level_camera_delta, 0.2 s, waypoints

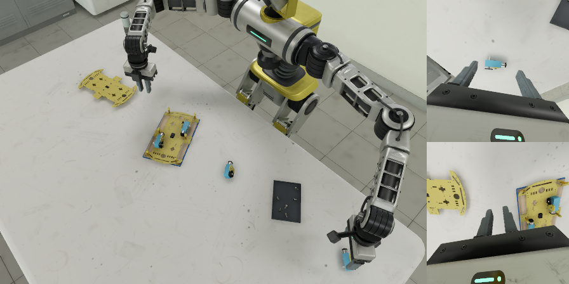R -276 936 956, 0 100 0, 96 0 -29, 22. L 380 971 330, 0 100 2, 12 -2 99, 84. Base. Camera 1822, -1 80 60, 100 1 0

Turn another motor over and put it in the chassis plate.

R480490552501500500500 L517525486500486499500 B500500499
